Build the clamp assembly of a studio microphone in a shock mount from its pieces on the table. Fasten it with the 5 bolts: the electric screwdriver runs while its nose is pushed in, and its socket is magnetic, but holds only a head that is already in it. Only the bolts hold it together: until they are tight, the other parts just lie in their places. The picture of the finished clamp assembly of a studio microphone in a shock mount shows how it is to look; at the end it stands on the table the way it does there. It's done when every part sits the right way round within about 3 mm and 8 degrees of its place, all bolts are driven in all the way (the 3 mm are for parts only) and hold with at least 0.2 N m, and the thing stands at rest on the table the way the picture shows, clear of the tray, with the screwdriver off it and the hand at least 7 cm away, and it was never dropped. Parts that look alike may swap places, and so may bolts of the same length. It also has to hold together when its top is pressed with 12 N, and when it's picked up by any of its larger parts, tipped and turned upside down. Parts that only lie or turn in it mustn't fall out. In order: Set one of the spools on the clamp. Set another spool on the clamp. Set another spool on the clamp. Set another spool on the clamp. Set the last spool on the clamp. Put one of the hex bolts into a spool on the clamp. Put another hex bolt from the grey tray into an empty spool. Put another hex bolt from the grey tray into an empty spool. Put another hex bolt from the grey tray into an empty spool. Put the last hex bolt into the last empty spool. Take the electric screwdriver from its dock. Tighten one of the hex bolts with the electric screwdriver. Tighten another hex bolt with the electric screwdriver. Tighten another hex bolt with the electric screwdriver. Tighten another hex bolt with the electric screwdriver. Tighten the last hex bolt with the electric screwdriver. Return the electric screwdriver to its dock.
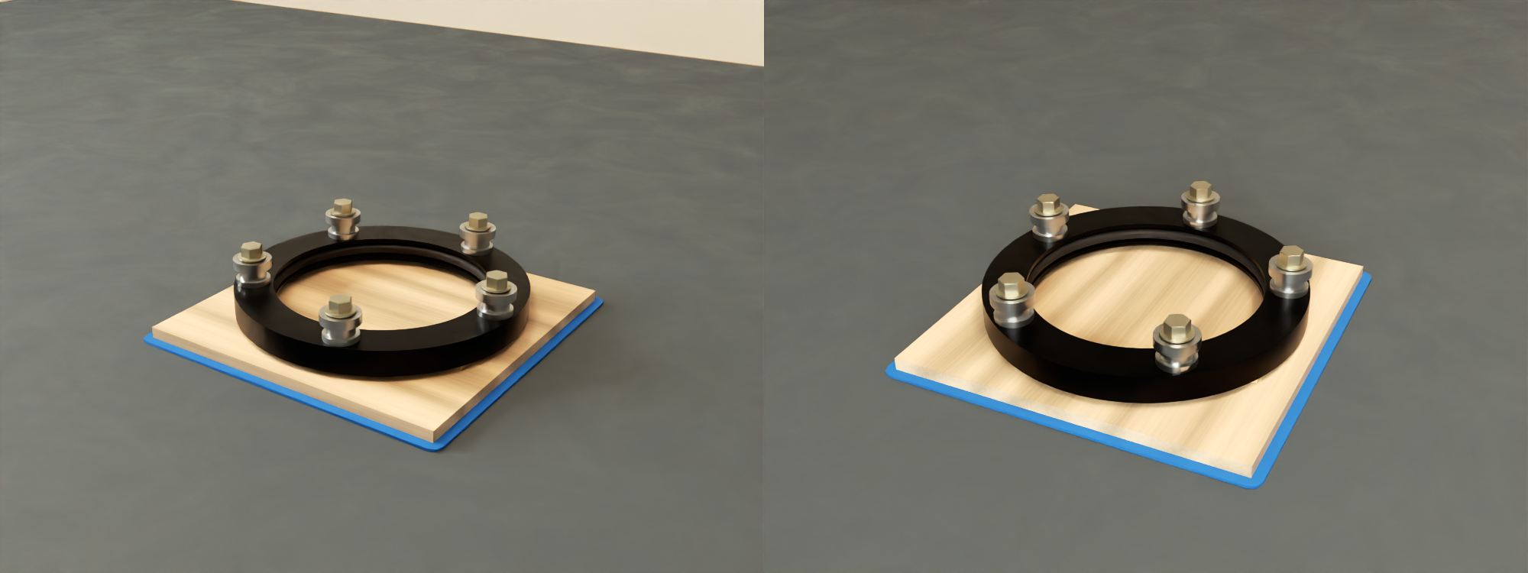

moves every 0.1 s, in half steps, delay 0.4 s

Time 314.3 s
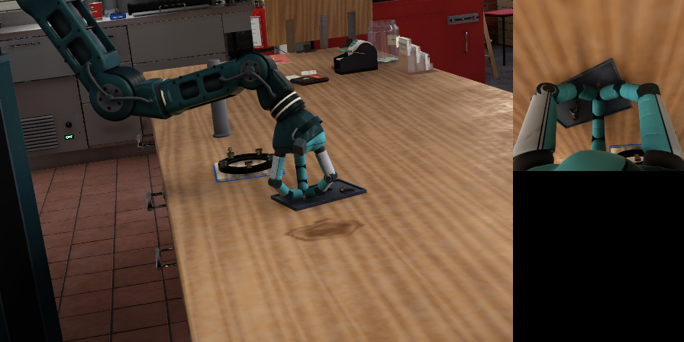C515 R509603588501600504415499552007t500489635i510506636m490506636e429551611

R494498483552520493500i498498498m502498498
R495506489532512496500m502498499
R496514493i499498499m502498499
R497516497m502498499
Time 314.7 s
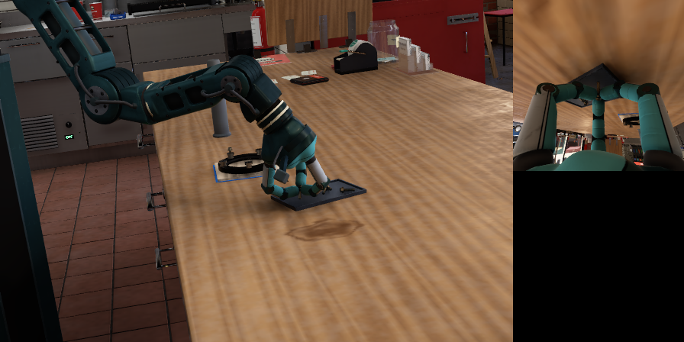C515 R508600585514590541425483564006t500489635i510506636m490506635e427550602

R499512496m502497499
R499506494m502497498
R498502492m502497498
R498498492m502497498
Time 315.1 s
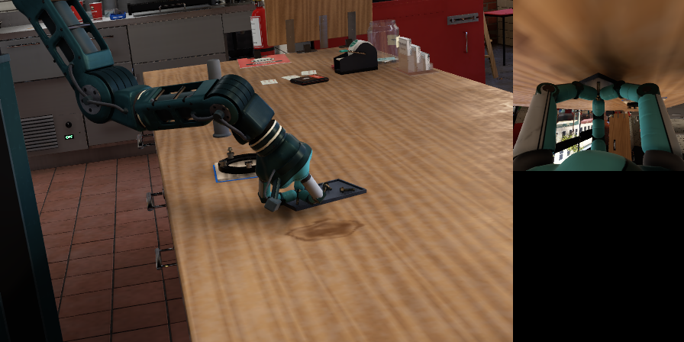C515 R507601583521576561431468565006t500489635i510506636m490506636e427548596

R496496493m502497498
R498496490m503497498
R498498490m503497498
R498498490m503497498
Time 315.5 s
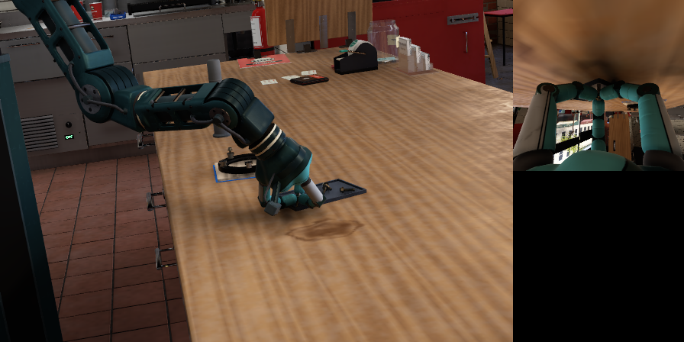C515 R507602582521577561431468565007t500489635i510506636m490506636e427548595

R498498490i498498498m503497498
R498500490m503497498
R498502492i499499499m503497498
R499502496487500505500i498499499m503498498
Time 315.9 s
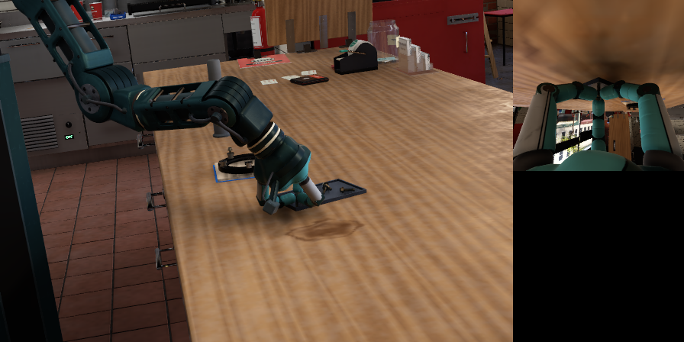C515 R506601580521577560431468565007t500489635i510506636m490506636e427548594

R500502500474500511500
R500502502466500512500
R499502502464500513500
R499504504466500514500
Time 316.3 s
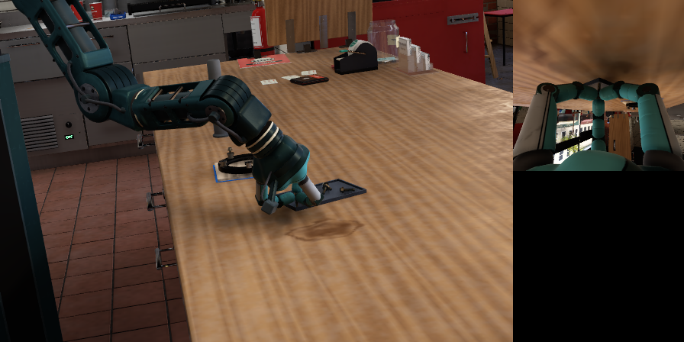C515 R506600578521578559431469565006t500489635i509505635m489506636e427548593

R500504502466500514500
R500504502464498513500
R501504504464498513500m502499500
R499504504466500514500
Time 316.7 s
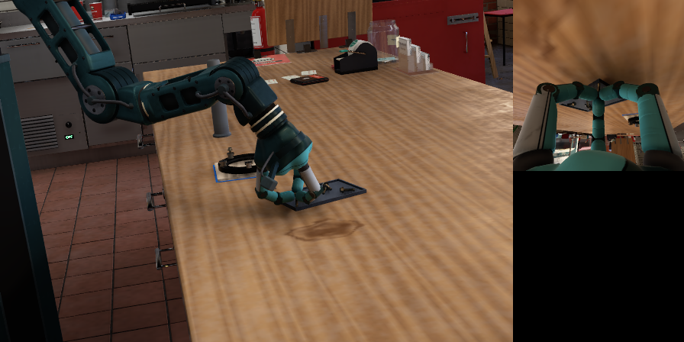C515 R505600578514591538433480572006t500489635i509505635m490506635e427549599

R501504504468500512500i499499499
R501504504477500508500i499500500m500500501
R500504502t500499501i501500501m498501502
Rt500501499i498499499m501499500
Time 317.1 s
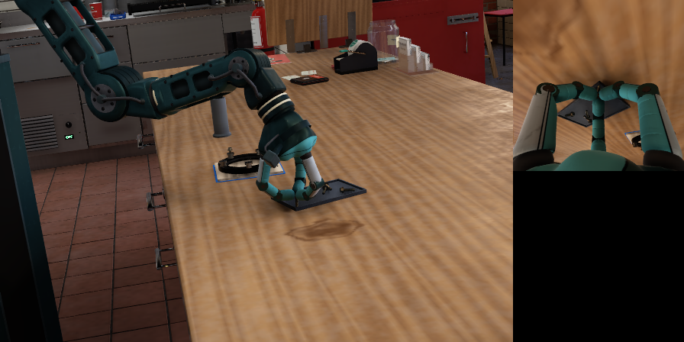C515 R505600577505599513434494575005t500489635i509505635m490506634e429550605

hold
hold
hold
hold
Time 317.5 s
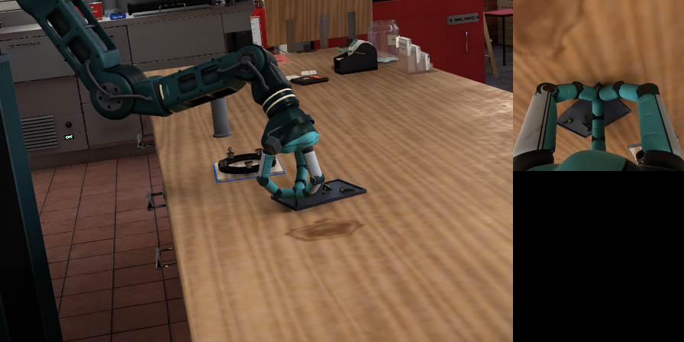C515 R505600577500600500435501576005t500489635i509505635m491505634e430550609

Rt500501500
hold
hold
hold
hold
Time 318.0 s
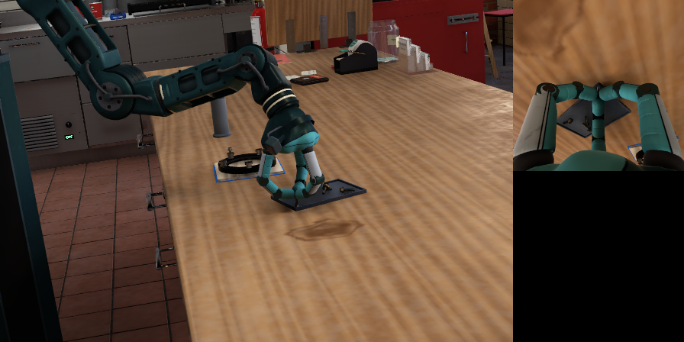C515 R505600577500600500435500576005t500489635i509505635m491505634e430550609

hold
hold
hold
hold
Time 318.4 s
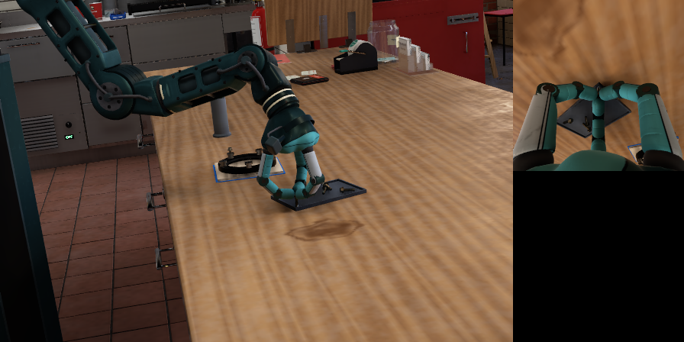C515 R505600577500600500435500576005t500489635i509505635m491505634e430550609

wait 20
R500496500
R500482502
R499458511500498500500
R496438526500492500500
R493442553500484500500
R486462584500478502500
R482478601500474502500
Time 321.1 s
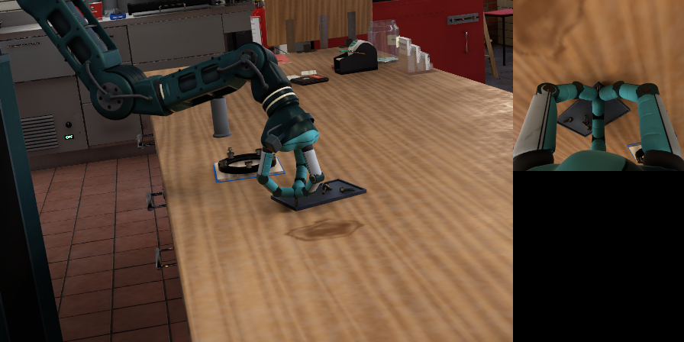C515 R505599577500600500435500576005t500489636i509505636m491505634e430550609

R483484605500470502500
R484488603502470500500
R485490605502470500500
R483492605500472502500
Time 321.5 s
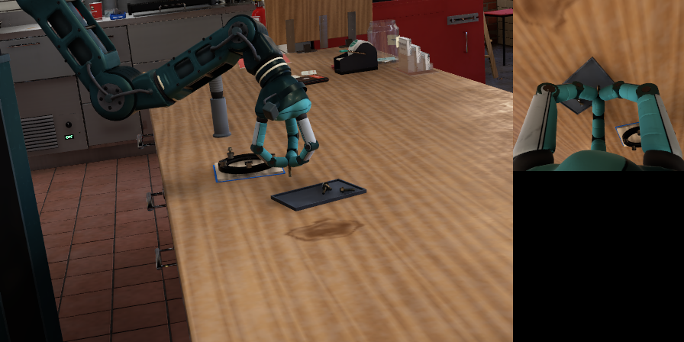C515 R503587589500600499427501568005t500489636i509505636m491505634e429551613

R483494605500472502500
R481500606502470501500
R481504606502470501500
R483506605502472500500
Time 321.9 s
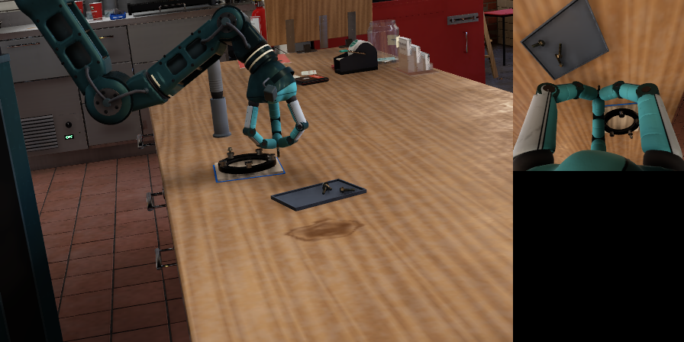C515 R499584612501600499413501550005t500489636i509505636m491505634e423554620

R483508605502472500500
R482508603502472500500
R484506601502472500500
R488516577500478500500
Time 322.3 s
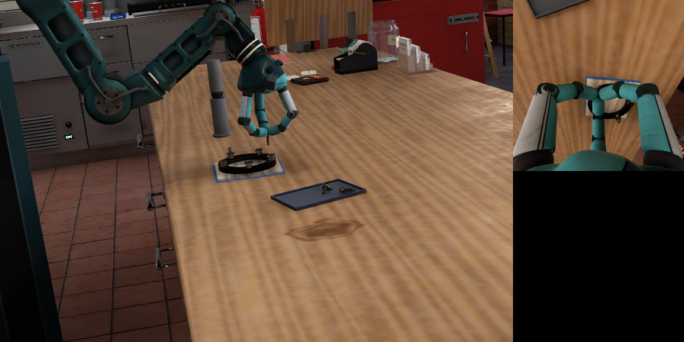C515 R495584632500600499405500532005t500489636i509505636m491505634e420555627

R495528547500488500500
R497532519502494501500
R499528504
R500518498t500502499i497499499m502499500
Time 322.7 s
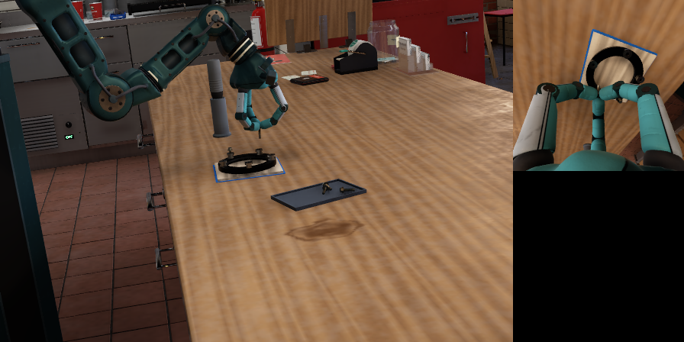C515 R490585658500600500400500508005t500489636i509505636m491505634e419555634

hold
hold
hold
Ri497499498
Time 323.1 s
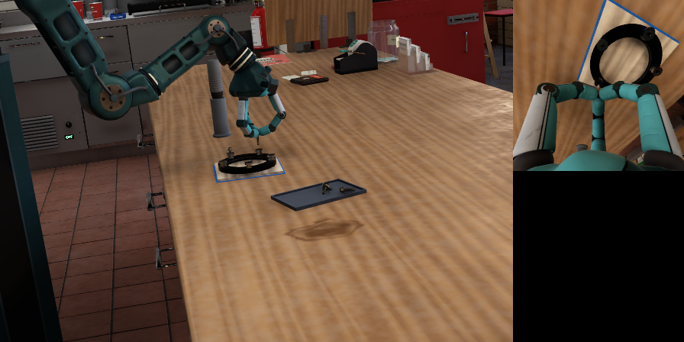C515 R490592665500600500400500502005t500489636i509505636m491505634e417555635

hold
hold
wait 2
Rm502499499
hold
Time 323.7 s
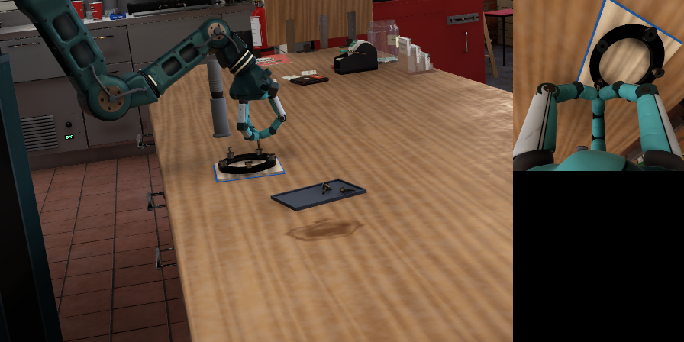C515 R489592665500600500400500502004t500489636i509505636m492505635e417555635

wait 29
R500502500
R499504502
R499504502i497498497m502499498
R500504500
Rt500501499
R500504498m502499499
hold
R498504500
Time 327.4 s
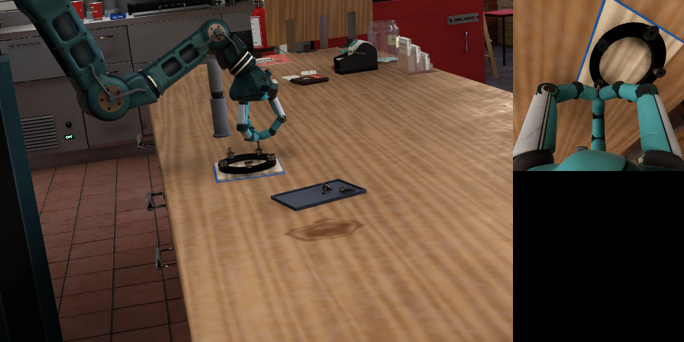C515 R489593665500600500400500502004t500489636i509505636m492505635e417555635

hold
R500504500
hold
hold
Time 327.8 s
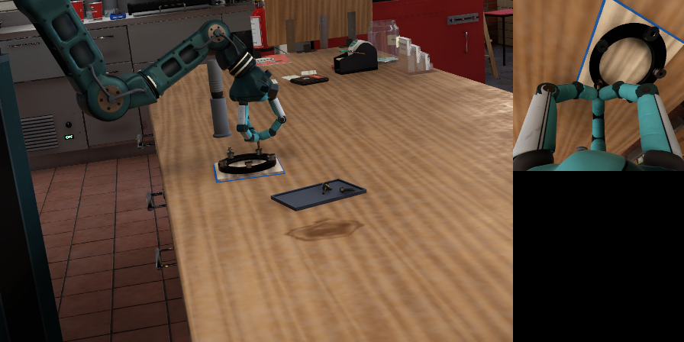C515 R489593665500600500400500502004t500489636i509505636m492505634e417555635

hold
hold
hold
hold
Rt500501500
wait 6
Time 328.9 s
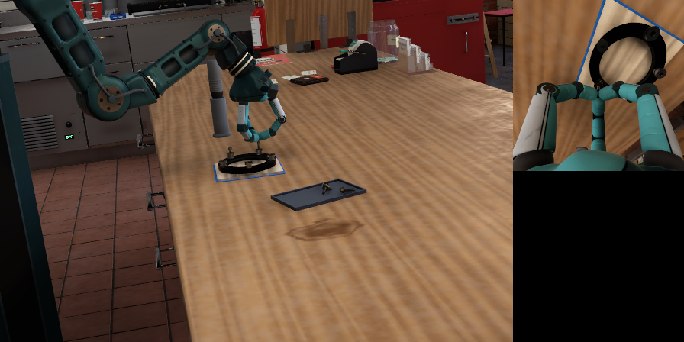C515 R489593665500600500400500502004t500489635i509505636m492505634e417555635

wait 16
Ri498498498
Ri498498498
Ri498498498
Ri498498498
Ri498498498
Ri498497498
Ri498497498
Ri498497498
Ri498497498
Ri498497498
Ri498497498
R498502500i498497498m501499499
R498502499i498497498m501499499
Ri498497497m501499499
R500504498i498497497m501499499
Ri498497497m501499499
Ri498497498m501499499
R500500500t500502499m501499500
hold
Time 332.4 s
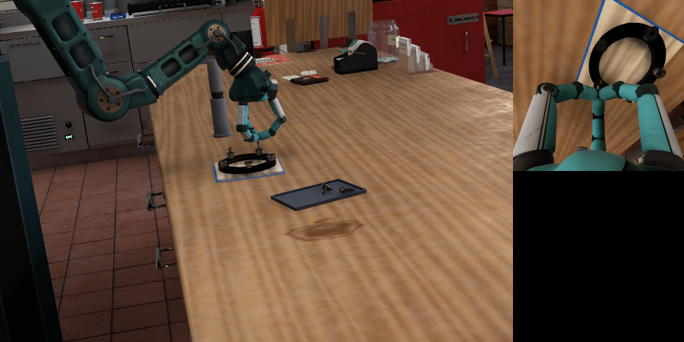C515 R489593665500600500400500502004t500489636i509505636m492505634e416555634

hold
hold
Ri498499499
hold
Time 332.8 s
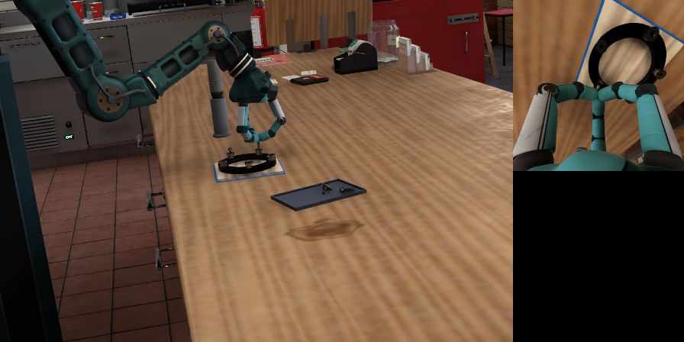C515 R489594665500600500400500502002t500490635i508504635m492505634e416555634

hold
Rm502499500
hold
hold
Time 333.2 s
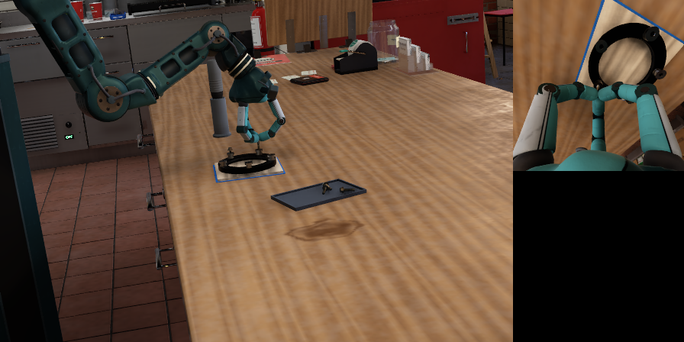C515 R489594665500600500400500502002t500490635i508504635m492505634e416555634

Ri498499499
hold
hold
Rt500502500
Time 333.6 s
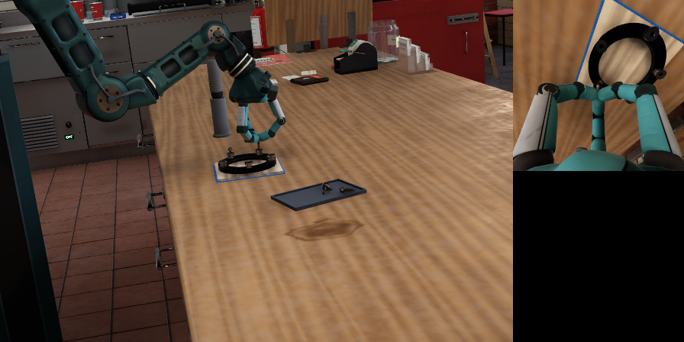C515 R489594665500600500400500502002t500490635i507504635m493504634e416555634

Rt500501500
Ri499499499
Rm500501500
Ri500500499
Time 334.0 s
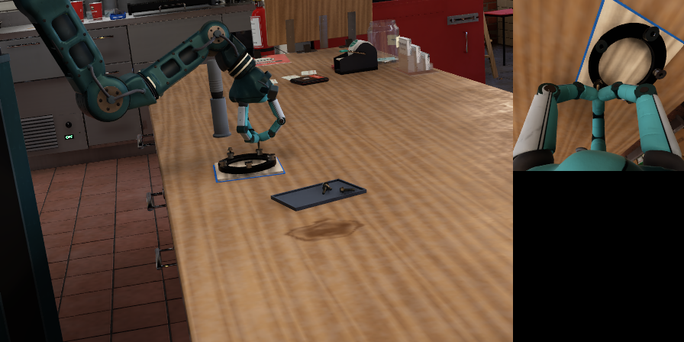C515 R489594665500600500400500502001t500490636i507504635m493504635e416555634

Rt500499500
Rt500500501i499500500m500500501
Rt500501500m499500501
Rm500500501
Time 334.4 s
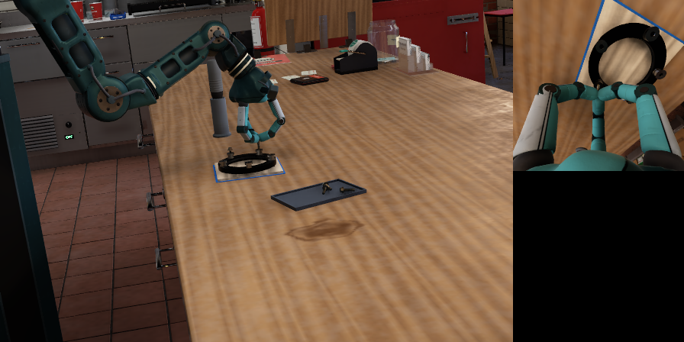C515 R489594665500600500400500502001t500490636i507504635m493504635e416555634

hold
hold
hold
hold
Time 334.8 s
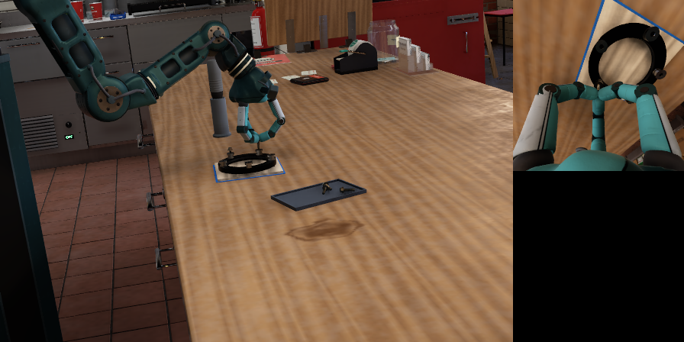C515 R489594665500600500400500502002t500490637i508504636m492504635e416555634

hold
hold
hold
hold
Rm499500501
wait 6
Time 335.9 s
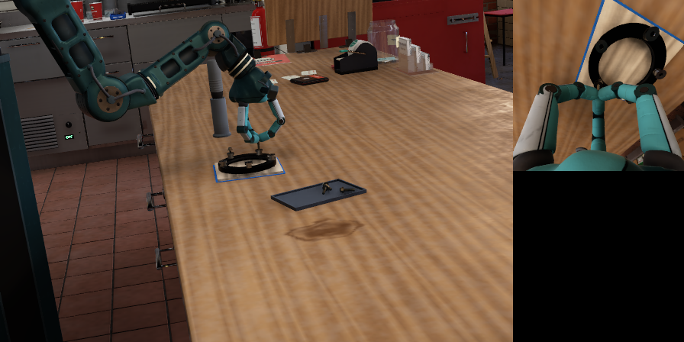C515 R489594665500600500400500502002t500490637i508504636m492504635e416555634

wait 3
R500502500
R500504500
R498506500502500500500
R498508500
R500506500
R500506500
R500506500
R500506500
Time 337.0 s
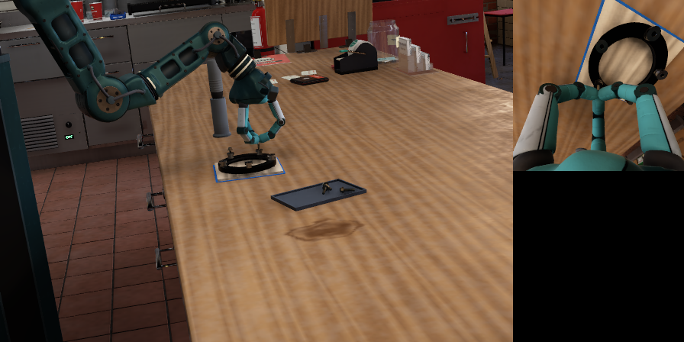C515 R489595665500600501400500502002t500490637i508504636m492504636e416556634

R500504500
R500504500
Rt500499500i501500500m499501501
Rt500497500i503502500m496502501
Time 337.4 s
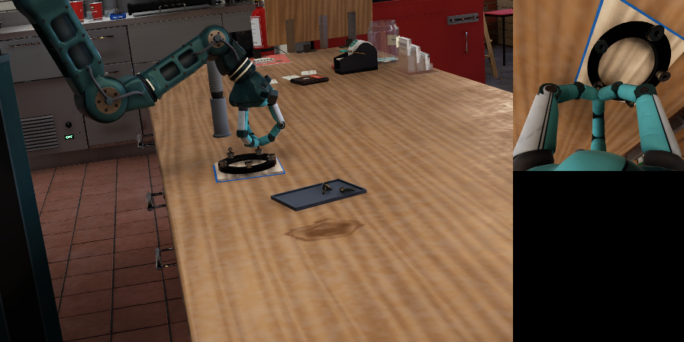C515 R489596665500600501400500502002t500490637i508504636m492504636e415556634

Rt500494500i506504500m494504501
Rt500493500i506504500m493504501
hold
Rt500498500
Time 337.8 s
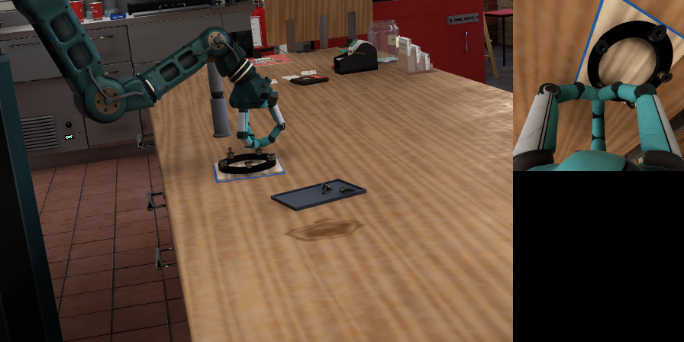C515 R489597665500600501400500502002t500490636i508504636m492504635e415556634

hold
hold
hold
hold
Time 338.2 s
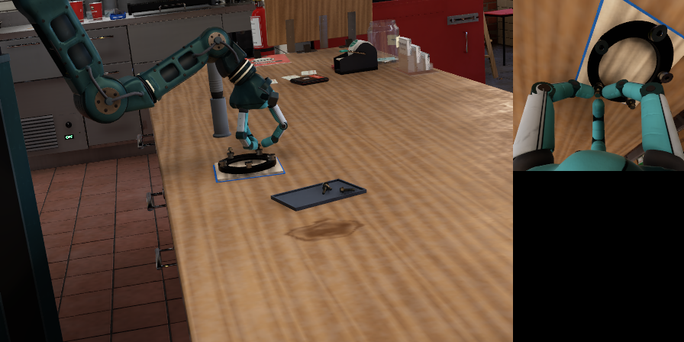C515 R489597665500600501400500502017t500483636i514508636m486508636e415556634

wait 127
R500496500
R502486500
R506474492500502500500m501500500
R518472463500508500500
R531478433500512500500t500501500i499500500
R541488414500514500500
R545494405500516500500
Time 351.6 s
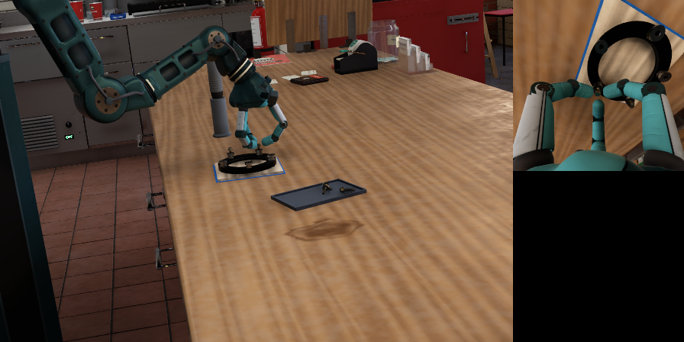C515 R489596665500600501400500502018t500483636i515508636m485509637e416556634

R548500404500518500500
R548504404498518500500m501499500
R548508404498518500500t500502499i497498498m504498498
R548510404498518499500t500504497i494497496m506497496
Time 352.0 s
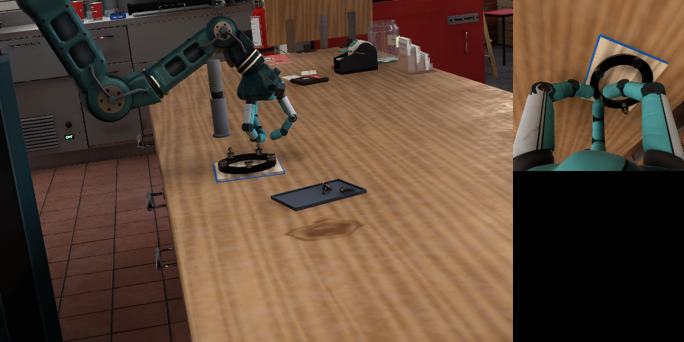C515 R495591652500600501400500510017t500483636i514508636m485508637e419555631

R546514404498518499500t500501500i500500501m500500501
R545516407498516499500t500499501m498501502
R543518413498516499500
R537518425500514498500
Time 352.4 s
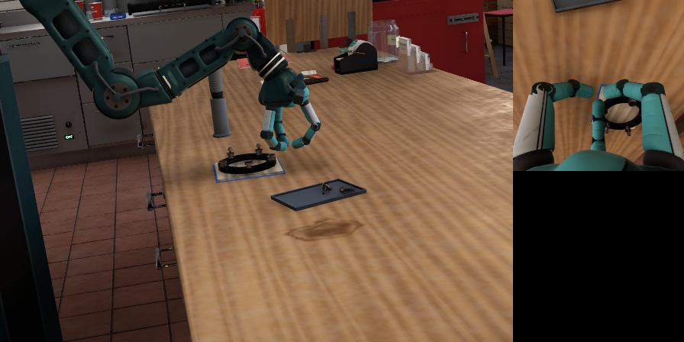C515 R506592631500600501403499524015t500484636i513508636m487508636e427552625

R523520453500508500500
R509522479498504500500
R503512495
R500502500500500498500
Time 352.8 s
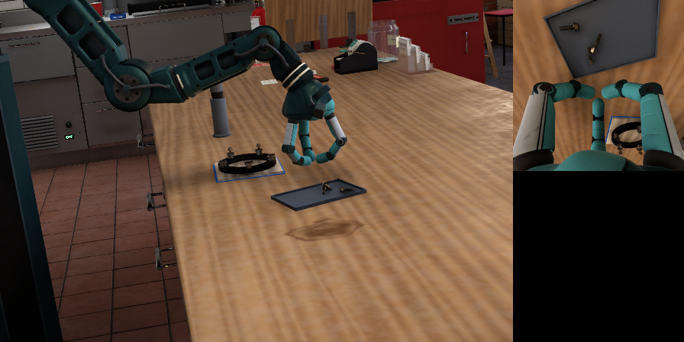C515 R516595610500600500407500536013t500485636i513507636m487507636e435548618

hold
hold
hold
R500500500
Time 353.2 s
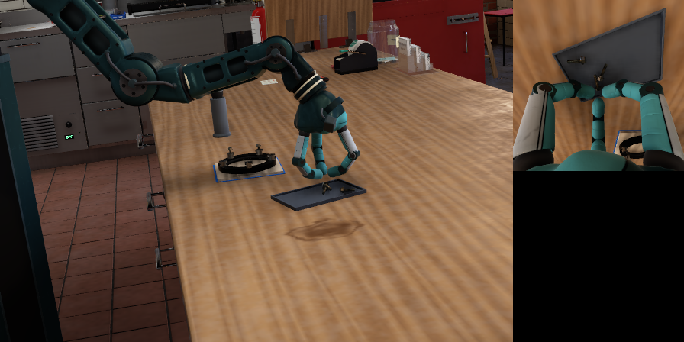C515 R520599603499600500408499540014t500485636i513508637m487508637e438546616

hold
hold
hold
hold
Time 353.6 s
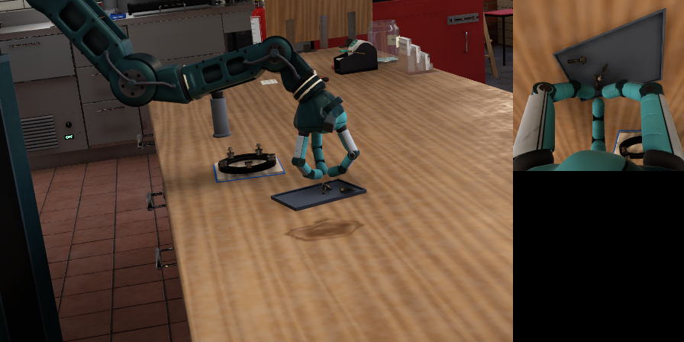C515 R520599603500600500408500540014t500485636i513508637m487508637e438546616

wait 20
R500504500
R500510500500502500500
R500516500
R502520501
R500520502
R500516500
R502512500500504500500
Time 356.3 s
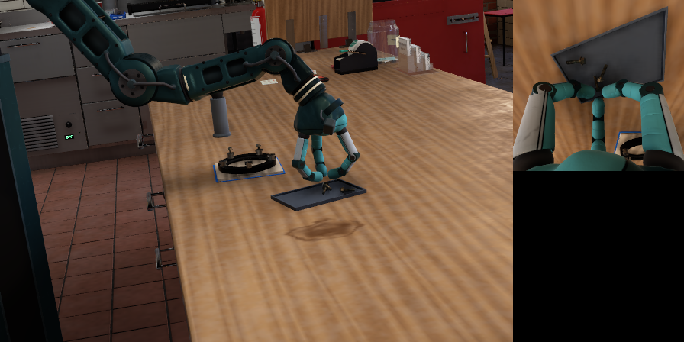C515 R520601603500600500409500540014t500485636i513508637m487508637e438546616

R506504501500512500500
R509502502500518500500
R511502501500520500500
R513504501498518500500
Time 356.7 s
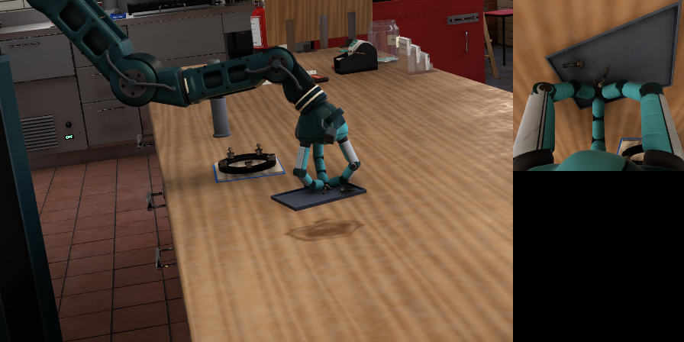C515 R520604603500600500409500541014t500485636i513508637m487507636e438546616

R513504501498518500500
R509504502500516500500
Rm498501502
hold
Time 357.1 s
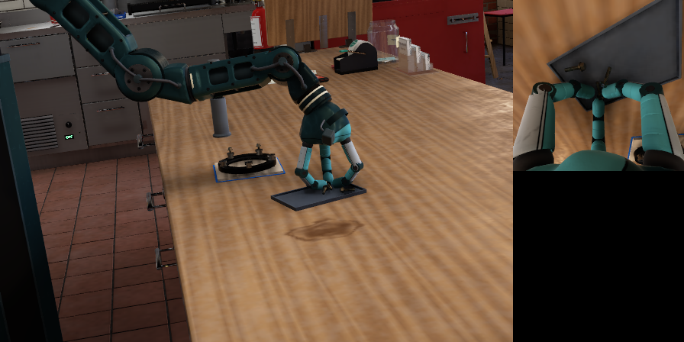C515 R522605604500600500415500552013t500485636i513508637m488507636e441544617

hold
hold
Rm498501502
hold
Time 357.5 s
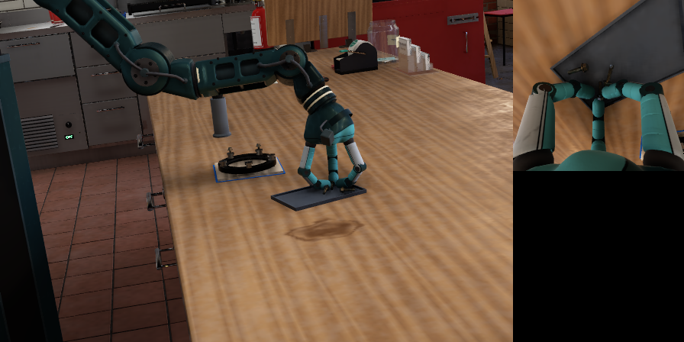C515 R524605604500600500420500560013t500485636i513508636m488507636e444542617

hold
Rm497502502
hold
hold
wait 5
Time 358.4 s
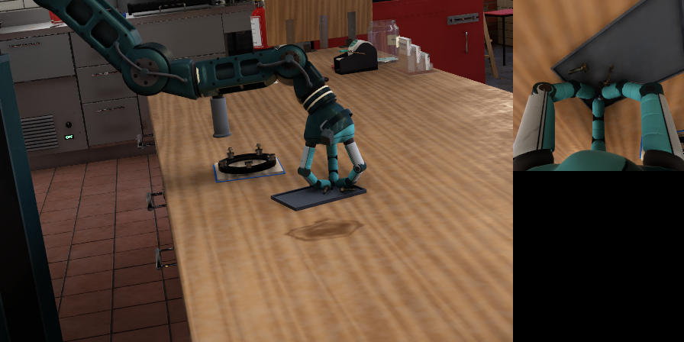C515 R524605604500600500420500560013t500485636i513508637m488507636e444542617

Rm496502502
hold
hold
hold
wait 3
